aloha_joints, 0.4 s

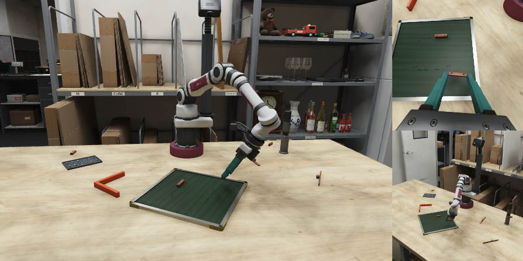R joints -25 60 66 -48 97 -49, 409 109 825, -26 -46 -85, -80 60 -8, 46. Camera 1264 -126 1212, -96 13 -25, 13 99 2
[-0.438, 1.052, 1.148, -0.831, 1.694, -0.858, 0.57]

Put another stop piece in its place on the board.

[-0.360, 1.291, 0.787, -1.059, 1.975, -1.210, 0.50]
